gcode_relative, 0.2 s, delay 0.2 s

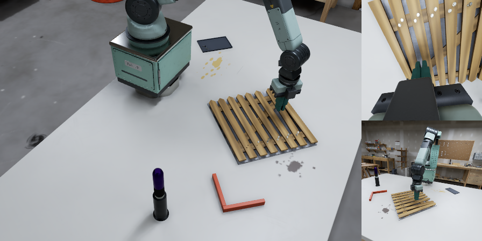R 512 61 70, -1 1 -100, -71 -71 0, 5. Camera 681 -920 958, -36 59 -72, 85 52 0

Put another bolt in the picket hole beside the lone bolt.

G91 G1 X-0.4 Y-38.6 Z-0.5 A-0.1 B0.0 C0.3 S5.5
